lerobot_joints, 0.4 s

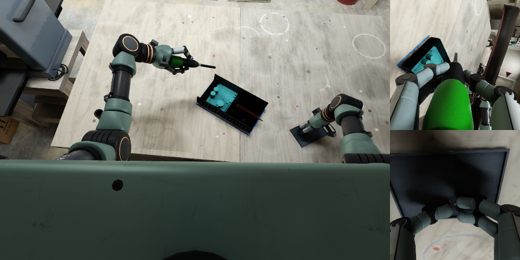R joints 16 30 46 36 -67 -140, 442 -507 8, 4 6 -100, -45 89 4, 5, tips 0 -12 129, 12 10 130, -12 10 131. L joints 25 -3 72 50 -76 110, 621 37 239, 30 -77 -56, 24 -51 82, 20, tips 0 19 144, 12 -16 146, -12 -20 146. Torso joints 855. Base. Camera 111 -1 830, 36 1 -93, 1 -100 0
{"right_j1.pos": 15.8, "right_j2.pos": 30.4, "right_j3.pos": 46.3, "right_j4.pos": 36.3, "right_j5.pos": -67.2, "right_j6.pos": -140.5, "right_grip.pos": 4, "right_thumb_x.pos": 0.0, "right_thumb_y.pos": -11.7, "right_thumb_z.pos": 129.3, "right_index_x.pos": 11.5, "right_index_y.pos": 10.2, "right_index_z.pos": 130.4, "right_middle_x.pos": -11.5, "right_middle_y.pos": 10.1, "right_middle_z.pos": 130.6, "left_j1.pos": 24.7, "left_j2.pos": -2.5, "left_j3.pos": 72.0, "left_j4.pos": 49.9, "left_j5.pos": -76.0, "left_j6.pos": 110.5, "left_grip.pos": 16, "left_thumb_x.pos": 0.0, "left_thumb_y.pos": 18.7, "left_thumb_z.pos": 144.5, "left_index_x.pos": 11.5, "left_index_y.pos": -16.3, "left_index_z.pos": 145.8, "left_middle_x.pos": -11.5, "left_middle_y.pos": -19.7, "left_middle_z.pos": 145.7, "t1.pos": 855.0, "forward.pos": 0.0, "left.pos": 0.0, "turn_left.pos": 0.0}

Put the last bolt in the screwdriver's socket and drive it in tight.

{"right_j1.pos": 16.2, "right_j2.pos": 30.1, "right_j3.pos": 45.4, "right_j4.pos": 36.1, "right_j5.pos": -66.6, "right_j6.pos": -140.8, "right_grip.pos": 4, "right_thumb_x.pos": 0.0, "right_thumb_y.pos": -11.9, "right_thumb_z.pos": 129.4, "right_index_x.pos": 11.5, "right_index_y.pos": 10.5, "right_index_z.pos": 130.6, "right_middle_x.pos": -11.5, "right_middle_y.pos": 10.6, "right_middle_z.pos": 130.7, "left_j1.pos": 24.7, "left_j2.pos": -2.5, "left_j3.pos": 72.2, "left_j4.pos": 49.9, "left_j5.pos": -76.1, "left_j6.pos": 110.6, "left_grip.pos": 4, "left_thumb_x.pos": 0.0, "left_thumb_y.pos": -10.3, "left_thumb_z.pos": 129.4, "left_index_x.pos": 11.5, "left_index_y.pos": 5.8, "left_index_z.pos": 135.1, "left_middle_x.pos": -11.5, "left_middle_y.pos": 7.6, "left_middle_z.pos": 133.4, "t1.pos": 855.1, "forward.pos": -0.1, "left.pos": -0.1, "turn_left.pos": 0.0}
